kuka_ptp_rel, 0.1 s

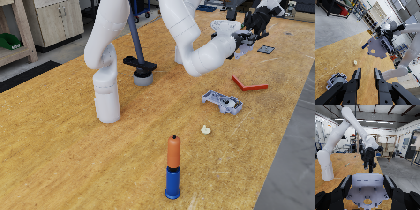R joints -15 35 -13 108 -79 84 -33, 477 -65 360, -2 100 -7, 100 3 7, 70. L joints -25 33 -26 106 -63 67 83, 483 87 315, 0 -94 -34, -66 -25 70, 30. Camera 752 -1003 692, -46 69 -56, 84 55 -1

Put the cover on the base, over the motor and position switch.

R: PTP_REL {A1 1.09, A2 0.53, A3 -0.70, A4 -0.09, A5 -1.73, A6 -0.80, A7 -0.40}
R: GRIP(60.4)
L: PTP_REL {A1 -0.51, A2 0.59, A3 0.06, A4 -0.05, A5 -0.86, A6 1.37, A7 -2.56}
